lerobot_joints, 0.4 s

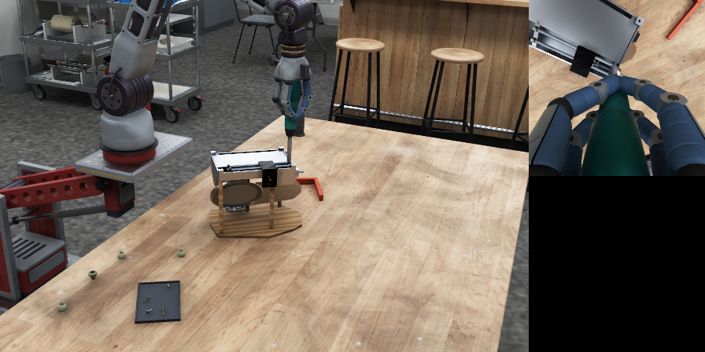R joints 4 19 95 1 66 -69, 831 -33 323, 2 1 -100, 42 91 2, 0, tips 21 -3 144, 18 7 145, -18 3 144, -18 -8 145. Torso joints 380. Base. Camera 1390 -1491 825, -36 84 -40, 91 41 2
{"j1.pos": 3.9, "j2.pos": 19.0, "j3.pos": 94.6, "j4.pos": 1.0, "j5.pos": 65.6, "j6.pos": -69.1, "grip.pos": 0, "thumb_x.pos": 20.9, "thumb_y.pos": -3.4, "thumb_z.pos": 143.6, "index_x.pos": 18.4, "index_y.pos": 7.2, "index_z.pos": 145.2, "middle_x.pos": -18.4, "middle_y.pos": 2.9, "middle_z.pos": 144.3, "ring_x.pos": -18.4, "ring_y.pos": -7.7, "ring_z.pos": 145.1, "t1.pos": 380.0, "forward.pos": 0.0, "left.pos": 0.0, "turn_left.pos": 0.0}

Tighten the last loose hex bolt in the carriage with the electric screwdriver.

{"j1.pos": 3.9, "j2.pos": 19.1, "j3.pos": 95.1, "j4.pos": 1.0, "j5.pos": 64.9, "j6.pos": -69.1, "grip.pos": 0, "thumb_x.pos": 18.3, "thumb_y.pos": 13.7, "thumb_z.pos": 133.0, "index_x.pos": 18.4, "index_y.pos": -23.4, "index_z.pos": 124.4, "middle_x.pos": -18.4, "middle_y.pos": -25.7, "middle_z.pos": 123.4, "ring_x.pos": -18.4, "ring_y.pos": 23.4, "ring_z.pos": 124.8, "t1.pos": 379.9, "forward.pos": 0.0, "left.pos": 0.2, "turn_left.pos": 0.0}
